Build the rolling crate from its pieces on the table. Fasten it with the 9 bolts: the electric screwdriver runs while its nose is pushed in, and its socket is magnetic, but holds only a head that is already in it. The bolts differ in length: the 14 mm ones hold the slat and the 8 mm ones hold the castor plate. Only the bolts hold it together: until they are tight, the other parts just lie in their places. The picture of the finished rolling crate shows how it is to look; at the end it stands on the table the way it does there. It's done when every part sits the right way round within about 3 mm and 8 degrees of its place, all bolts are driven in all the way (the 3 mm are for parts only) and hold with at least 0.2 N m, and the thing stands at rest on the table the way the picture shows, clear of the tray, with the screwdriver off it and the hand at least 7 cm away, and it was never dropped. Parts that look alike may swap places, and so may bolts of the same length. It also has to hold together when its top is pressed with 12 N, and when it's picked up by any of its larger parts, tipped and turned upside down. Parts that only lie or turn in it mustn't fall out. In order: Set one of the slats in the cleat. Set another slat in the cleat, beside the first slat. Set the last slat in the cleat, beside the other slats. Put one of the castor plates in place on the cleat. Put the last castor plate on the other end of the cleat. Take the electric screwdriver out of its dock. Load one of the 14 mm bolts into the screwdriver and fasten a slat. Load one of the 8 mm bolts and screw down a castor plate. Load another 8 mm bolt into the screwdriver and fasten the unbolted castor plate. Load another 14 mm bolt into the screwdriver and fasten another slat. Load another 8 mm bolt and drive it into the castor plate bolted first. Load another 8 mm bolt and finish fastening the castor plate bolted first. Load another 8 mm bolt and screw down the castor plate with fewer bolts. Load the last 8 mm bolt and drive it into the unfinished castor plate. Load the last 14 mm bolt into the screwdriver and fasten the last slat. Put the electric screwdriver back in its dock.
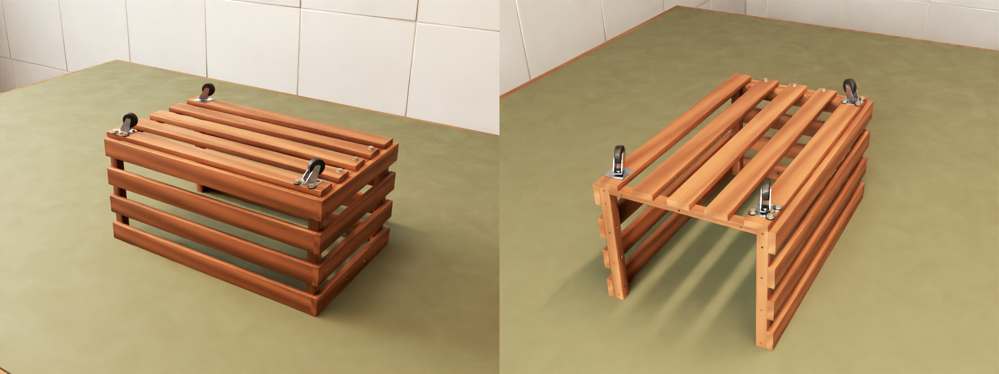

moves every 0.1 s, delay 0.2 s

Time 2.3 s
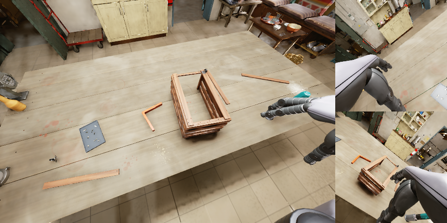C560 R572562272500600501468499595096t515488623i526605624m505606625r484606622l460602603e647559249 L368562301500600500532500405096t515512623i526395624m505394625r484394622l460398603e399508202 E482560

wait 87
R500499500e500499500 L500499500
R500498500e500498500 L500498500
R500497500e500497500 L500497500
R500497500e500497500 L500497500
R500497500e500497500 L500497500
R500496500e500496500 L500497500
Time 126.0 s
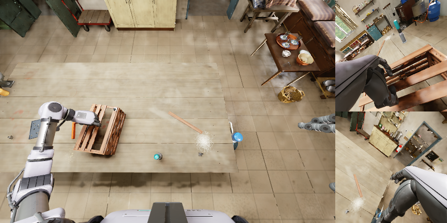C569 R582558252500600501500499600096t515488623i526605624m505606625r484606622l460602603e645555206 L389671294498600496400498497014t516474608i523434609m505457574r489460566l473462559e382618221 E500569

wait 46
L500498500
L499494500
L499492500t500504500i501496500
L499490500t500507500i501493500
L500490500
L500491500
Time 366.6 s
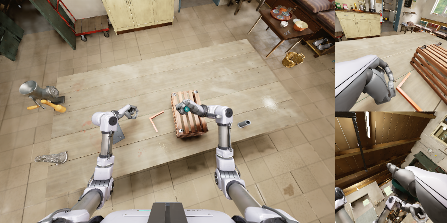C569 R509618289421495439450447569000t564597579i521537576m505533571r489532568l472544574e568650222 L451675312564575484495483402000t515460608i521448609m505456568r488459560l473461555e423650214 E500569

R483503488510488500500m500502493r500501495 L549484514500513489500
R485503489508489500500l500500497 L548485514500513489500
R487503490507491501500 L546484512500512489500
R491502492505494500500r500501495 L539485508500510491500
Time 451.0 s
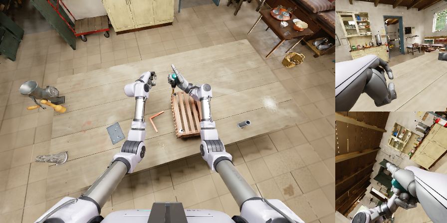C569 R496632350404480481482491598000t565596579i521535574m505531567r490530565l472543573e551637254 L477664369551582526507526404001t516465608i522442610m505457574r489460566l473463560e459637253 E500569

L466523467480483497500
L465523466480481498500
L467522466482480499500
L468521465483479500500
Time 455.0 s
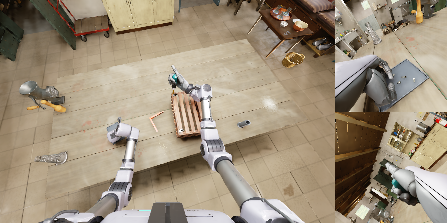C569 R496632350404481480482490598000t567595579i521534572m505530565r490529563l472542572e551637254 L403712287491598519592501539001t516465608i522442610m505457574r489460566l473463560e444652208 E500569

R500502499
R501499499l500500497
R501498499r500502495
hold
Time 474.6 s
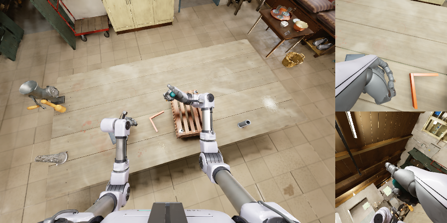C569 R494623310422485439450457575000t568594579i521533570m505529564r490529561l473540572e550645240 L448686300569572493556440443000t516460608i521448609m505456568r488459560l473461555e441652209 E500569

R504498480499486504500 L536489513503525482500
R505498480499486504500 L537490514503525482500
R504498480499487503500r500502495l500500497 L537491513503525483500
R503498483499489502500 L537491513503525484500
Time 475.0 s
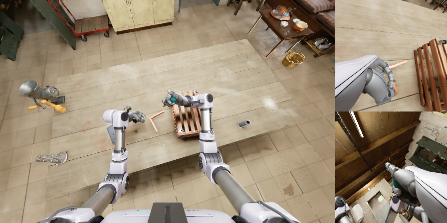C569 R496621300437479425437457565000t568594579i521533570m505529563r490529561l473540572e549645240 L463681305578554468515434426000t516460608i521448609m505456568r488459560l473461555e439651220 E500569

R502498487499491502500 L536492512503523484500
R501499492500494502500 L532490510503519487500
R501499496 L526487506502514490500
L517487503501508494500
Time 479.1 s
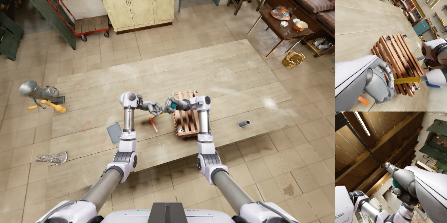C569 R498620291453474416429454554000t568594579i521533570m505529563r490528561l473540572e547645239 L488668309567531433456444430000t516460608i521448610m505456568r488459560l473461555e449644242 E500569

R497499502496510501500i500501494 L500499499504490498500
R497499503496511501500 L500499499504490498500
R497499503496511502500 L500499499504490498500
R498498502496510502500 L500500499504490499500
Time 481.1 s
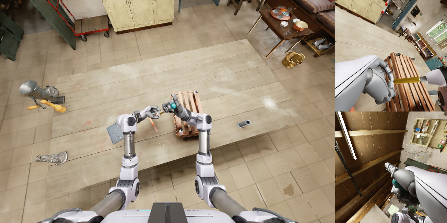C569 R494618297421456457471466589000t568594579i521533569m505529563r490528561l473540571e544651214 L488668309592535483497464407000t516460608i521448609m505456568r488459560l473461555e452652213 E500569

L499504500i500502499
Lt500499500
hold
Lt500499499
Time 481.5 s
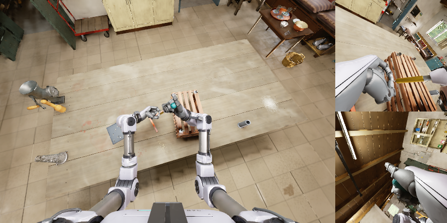C569 R494618297421456457471466589000t568594579i521533569m505529563r490528561l473540571e544651214 L488670309592535483497464407000t516459608i521449609m505456568r488459560l473461555e451652213 E500569

hold
hold
hold
hold
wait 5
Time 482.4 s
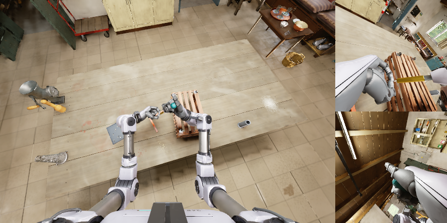C569 R494618297421456457471465589000t568594579i521533569m505529563r490528561l473540571e544651214 L488670309592535483497464407000t516459608i521449609m505456568r488459560l473461555e451652212 E500569

hold
hold
hold
hold
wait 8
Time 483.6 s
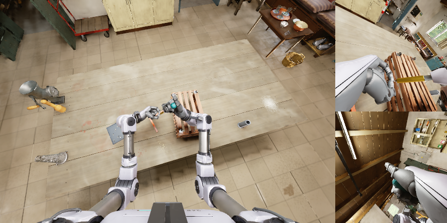C569 R494618297421456457471465589000t568594579i521533569m505529563r490528561l473540571e544651214 L488670309592535483497464407000t516459608i521449609m505456568r488459560l473461555e451652212 E500569

hold
hold
hold
hold
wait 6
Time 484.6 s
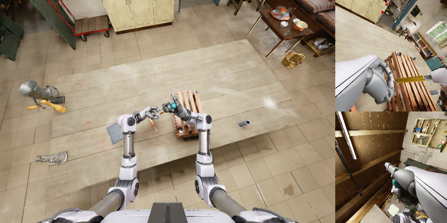C569 R494618297421456457471465589000t568594579i521533569m505529563r490528561l473540571e544651214 L488670309592535483497464407000t516459608i521449609m505456568r488459560l473461555e451652212 E500569

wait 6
R500498500 L498501501t500499500i500500499m500500501r500500501l500500501
R501497500500500499500 L496502502501500500500t500503500i501496500m500500504r500501503l500501503
R504496495499498497500 L495500504504501501500t500506501i501493501m500500506r500501505l500501504
R509495489499495493500 L496496505509503502500i501493501r500501505l500501504
R516496480499491488500 L499490505516505504500
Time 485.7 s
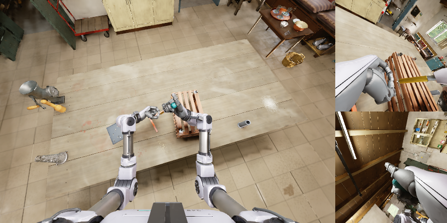C569 R494617297421456457471466589000t568594579i521533569m505529563r490528561l473540571e544651214 L486670310592535484497465407000t516460608i521447609m505457570r489459562l473462557e450652213 E500569

R521500473498487483500 L502485506521506506500l500500501
R523507469497486481500 L506480506524507506500
R522512470497486482500 L508478507526508507500
R516515478498489487500 L508478507527508507500
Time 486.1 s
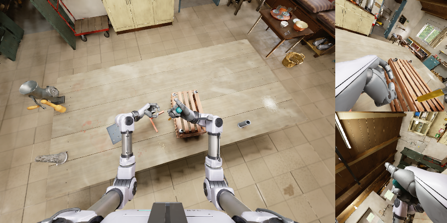C569 R501617287421470447452477585000t568594579i521533569m505529563r490528561l473540571e554652211 L486666312588545487491489401001t516465608i522442609m505456574r489460566l473463560e449652213 E500569

R511517486499492491500 L508478507527508507500
R505516493r500503495 L507479507527508507500
R502512498 L507481507527507507500
R499507500501499500500 L507483506525507506500
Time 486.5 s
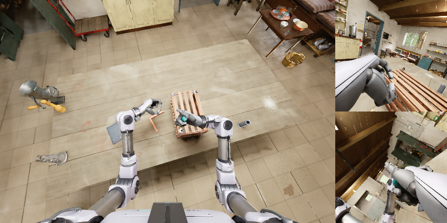C569 R508624278424482437438490578000t568594579i521533569m505529563r490528561l473540571e567651209 L490657316582558497478527406001t516465609i522442609m505456574r489460566l473462560e452651215 E500569

R499504500501499499500 L507485505522507505500
R499502501 L505489504516505504500
L503493503511503503500
L502496501
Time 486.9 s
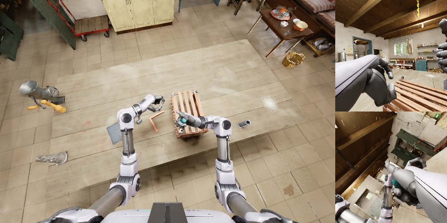C569 R507628277425482436437490577000t568594579i521533569m505529563r490528561l473540571e566652208 L492650319577563511465555424001t516465609i522442609m505456574r489460566l473462560e453651217 E500569

hold
hold
L500500500500500500500
hold
hold
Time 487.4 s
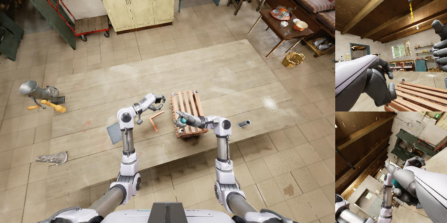C569 R507628278425482436437490577000t568594579i521533569m505529563r490528561l473540571e566652209 L493648319576564513463559429001t516465609i522442609m505456574r489460566l473462560e453651218 E500569

hold
hold
hold
hold
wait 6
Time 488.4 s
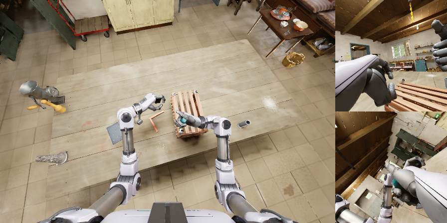C569 R507628277425482436437490577000t568594579i521533569m505529563r490528561l473540571e566652208 L493648319576564513463559429001t516465609i522442609m505456574r489460566l473462560e453651218 E500569

hold
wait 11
R501501499
R502502498
R501502498
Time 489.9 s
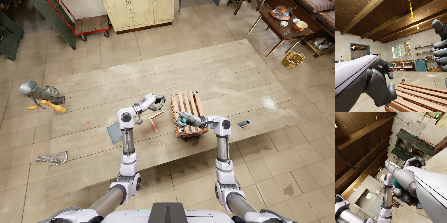C569 R507628277425482436437490577000t568594579i521533569m505529563r490528561l473540571e566652208 L493648319576564513463559429001t516465609i522442609m505456574r489460566l473462560e453651218 E500569

R500502499
hold
R500501500
R500501500
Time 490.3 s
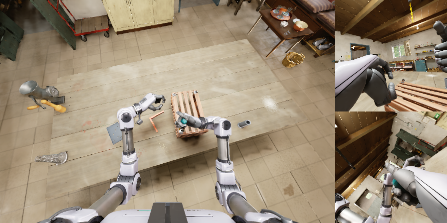C569 R508629277425482436437490577000t568594579i521533569m505529563r490528561l473540571e567651208 L493648319576564513463559429001t516465609i522442609m505456574r489460566l473462560e453651218 E500569

R500502500
hold
hold
R500500501
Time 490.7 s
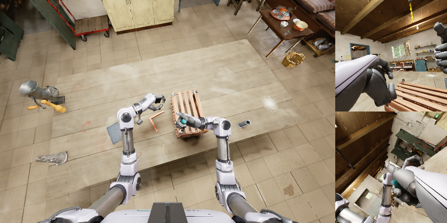C569 R508630277425482436437490577000t568594579i521533569m505529563r490528561l473540571e567652208 L493648319576564513463559429001t516465609i522442609m505456574r489460566l473462560e453651218 E500569

R500501501
R499502500
R499502500
R500502500
hold
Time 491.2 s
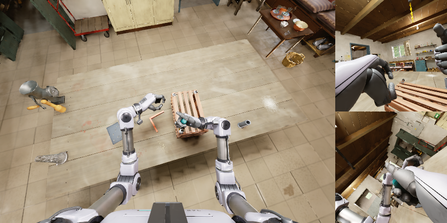C569 R508630277425482436437490577000t568594579i521533569m505529563r490528561l473540571e566652208 L493648319576564513463559429001t516465609i522442609m505456574r489460566l473462560e453651218 E500569

R500502500
R500499500
R500499500
hold
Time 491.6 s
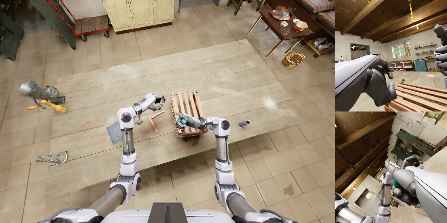C569 R508631277425483436437490577000t568594579i521533569m505529563r490528561l473540571e566652208 L493648319576564513463559429001t516465609i522442609m505456574r489460566l473462560e453651218 E500569

hold
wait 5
R500500501
R499500501
hold
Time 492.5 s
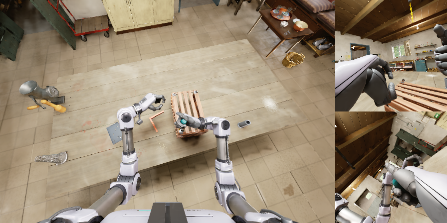C569 R508631277425482436437490577000t568594579i521533569m505529563r490528561l473540571e566652208 L493648319576564513463559429001t516465609i522442609m505456574r489460566l473462560e453651218 E500569

R499500499
R500500499
R501500499
hold
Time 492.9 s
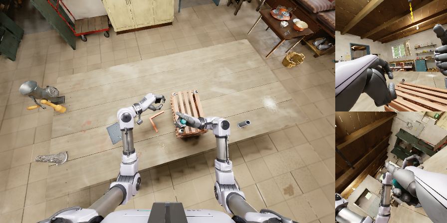C569 R507631277425483436437490577000t568594579i521533569m505529563r490528561l473540571e566652208 L493648319576564513463559429001t516465609i522442609m505456574r489460566l473462560e453651218 E500569

R501500500
R501500501
hold
R500500501
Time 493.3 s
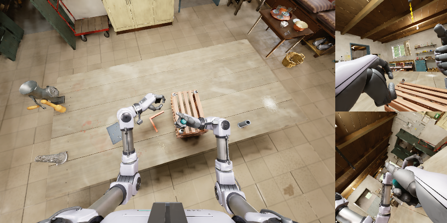C569 R508631277425483436437490577000t568594579i521533569m505529563r490528561l473540571e566652208 L493648319576564513463559429001t516465609i522442609m505456574r489460566l473462560e453651218 E500569

R499500500
hold
hold
hold
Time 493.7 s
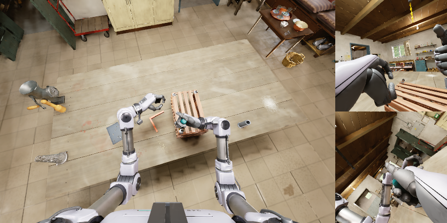C569 R508631277425483436437490577000t568594579i521533569m505529563r490528561l473540571e566652208 L493648319576564513463559429001t516465609i522442609m505456574r489460566l473462560e453651218 E500569

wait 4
R500499499
R500499498
R501500499
hold
R501500501
R501500502
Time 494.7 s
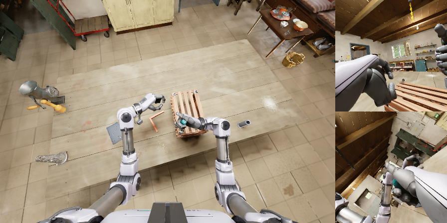C569 R508631276425482436437490577000t568594579i521533569m505529563r490528561l473540571e566652207 L493648319576564513463559429001t516465609i522442609m505456574r489460566l473462560e453651218 E500569

R500500502
R498499501
R498499500
R498500499
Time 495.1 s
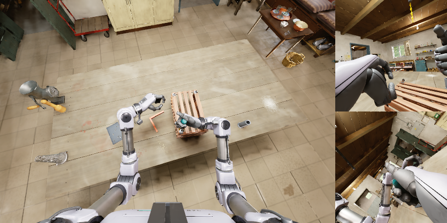C569 R508631277425482436437490577000t568594579i521533569m505529563r490528561l473540571e567652208 L493648319576564513463559429001t516465609i522442609m505456574r489460566l473462560e453651218 E500569

R499500498
R501500498
hold
R501500501
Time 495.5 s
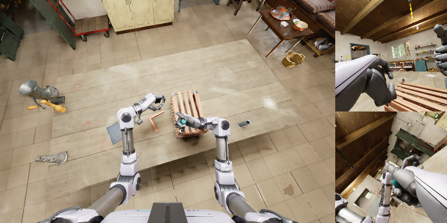C569 R507631277425483436437490577000t568594579i521533569m505529563r490528560l473540571e566652207 L493648319576564513463559429001t516465609i522442609m505456574r489460566l473462560e453651218 E500569

hold
hold
hold
hold
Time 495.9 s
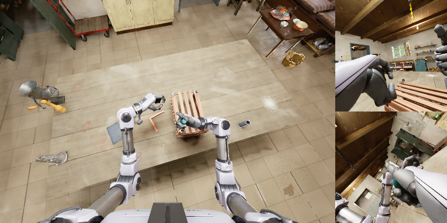C569 R508631277425483436437490577000t568594579i521533569m505529563r490528560l473540571e566652208 L493648319576564513463559429001t516465609i522442609m505456574r489460566l473462560e453651218 E500569

hold
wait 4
R500501500 L498501500498499500500i500501500
R500503500 L495504499495498501500
R499506500 L490509498490496502500
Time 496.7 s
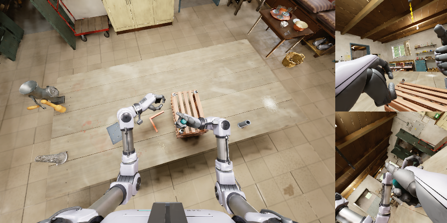C569 R508631277425483436437490577000t568594579i521533569m505529563r490528560l473540571e566652208 L493648319576564513463559428001t516465609i522442609m505456574r489460566l473462560e453651218 E500569

R499507500 L482514497483493502500
R500507500 L475519496478490503500
L471522495475488504500
L471523494474486504500
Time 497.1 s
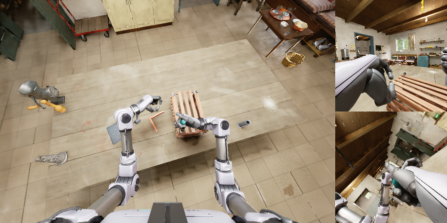C569 R507632277425483436437490577000t568594579i521533569m505529563r490528560l473540571e566652207 L487653318573568507468543416001t516465609i522442609m505456574r489460566l473462560e452651217 E500569

L470523494474485505500
L469522493475483505500
L467522493476482505500
L465523491477481506500
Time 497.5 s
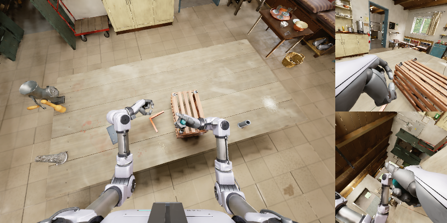C569 R507632277425484436437490577000t568594579i521533569m505529563r490528560l473540571e566652207 L474663315569572495486506401001t516465609i522442609m505456574r489460566l473462560e447652216 E500569

L465523491478479507500
L466523490480478507500
L466523489482478507500
L465523488483477508500
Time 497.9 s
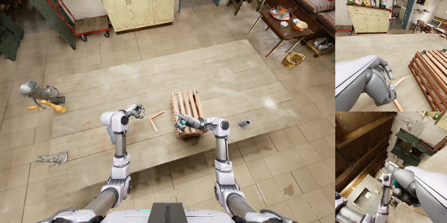C569 R507632277425484436437490577000t568594579i521533569m505529563r490528560l473540571e566652207 L459673312565575490517473405001t516465609i522442609m505456574r489460566l473462560e443652215 E500569

L463524489484475509500
L462524489485474510500
L462523488487474511500
L463522487489475512500
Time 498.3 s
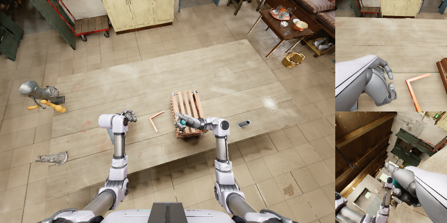C569 R507632277425484436437490577000t568594579i521533569m505529563r490528560l473540571e566652207 L443683307559580494552456427001t516465609i522442609m505456574r489460566l473462560e440652212 E500569

L463523485491474513500
L463523485493473513500
L463524486495473514500
L462523488497474516500
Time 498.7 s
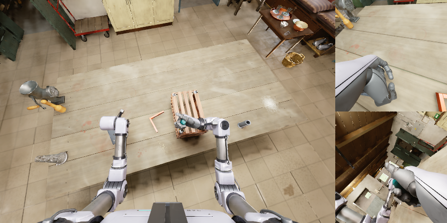C569 R507633277425484436437490577000t568594579i521533569m505529563r490528560l473540571e566652207 L426693302546589502582459460001t516465609i522442609m505456574r489460566l473462560e438652211 E500569

L463523487499475517500
L465522486501476518500
L467520486503478518500
L474517488503482515500
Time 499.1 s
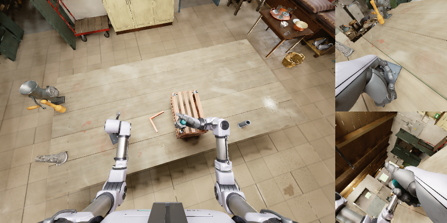C569 R507633277425484436437490577000t568594579i521533569m505529563r490528560l473540571e566652207 L409703297521597513598479496001t516465609i522443609m505456574r489460566l473462560e437652209 E500569

L481516487503486512500
L490512489502492508500
L497508491501497504500
L500504495
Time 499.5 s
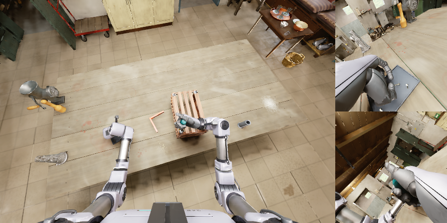C569 R508633277425484436437490577000t568594579i521533569m505529563r490528560l473540571e566652207 L397710292498598519598498520001t516465609i522443609m505456574r489460566l473462560e437652207 E500569

L501502497500499500500
hold
hold
hold
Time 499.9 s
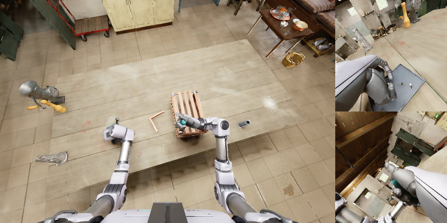C569 R508633277425484436437490577000t568594579i521533569m505529563r490528560l473540571e566652207 L397711290495598520598500522001t516465609i522443609m505456574r489460566l473462560e438652206 E500569

R500503501i500501495r500503495l500500497
hold
hold
hold
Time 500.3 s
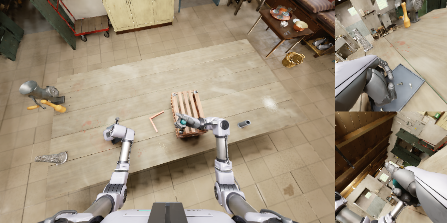C569 R508633277425484436437490577000t568594579i521532569m505529562r490528560l473539571e566652208 L397711290495598520598500522001t516465609i522443609m505456574r489460566l473462560e438652206 E500569

hold
hold
hold
hold
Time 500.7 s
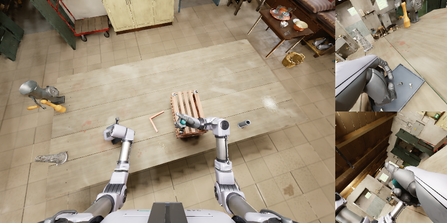C569 R507633277425483436437490577000t568594579i521532569m505529562r490528560l473539571e566652207 L397711290495598520598500522001t516465609i522443609m505456574r489460566l473462560e438652206 E500569

hold
hold
hold
hold
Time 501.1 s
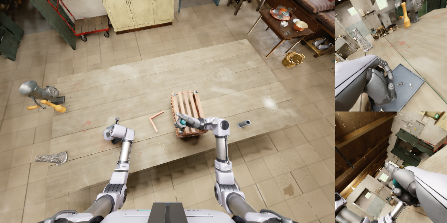C569 R507633277425483436437490577000t569594579i521532569m505529562r490528560l473539571e566652207 L397711290495598520598500522001t516465609i522443609m505456574r489460566l473462560e438652206 E500569

R501501500
R501498500
R501498500
hold
